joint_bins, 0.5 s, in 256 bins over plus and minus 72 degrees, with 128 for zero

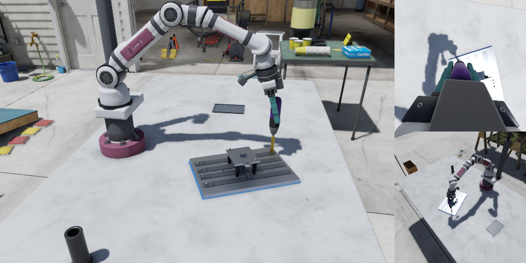R joints -2 44 71 -15 56 -15, 563 18 916, 28 1 -96, 3 -100 0, 34. Camera 501 -946 1355, -19 87 -46, 98 20 -3

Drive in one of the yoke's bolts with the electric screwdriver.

133 118 127 125 140 124 75
